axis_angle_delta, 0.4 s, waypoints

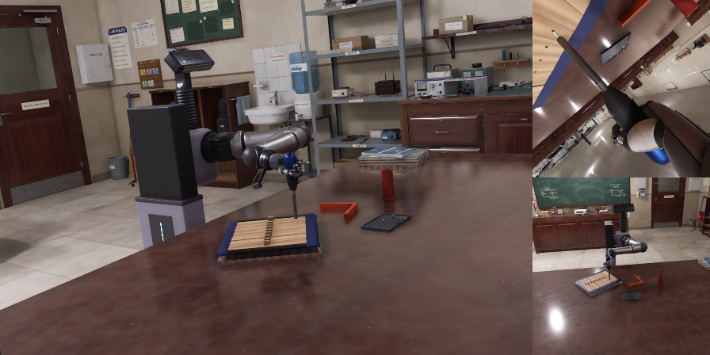R -171 -629 190, -71 -69 -11, 70 -71 -6, 0, tips 13 41 102, 18 48 103, 3 36 103, -10 45 101. Base. Camera -1496 -1586 526, 76 61 -20, 60 -79 -11

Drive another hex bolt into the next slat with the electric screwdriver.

position: 0.0 0.0 -0.2; rotation: 0.60 -0.80 0.00 0.2; thumb: -0.1 0.9 -0.4; index: -0.1 -0.6 -0.2; middle: 0.0 0.0 0.0; ring: 0.0 0.0 0.0
base: 0.0 0.0 0.0
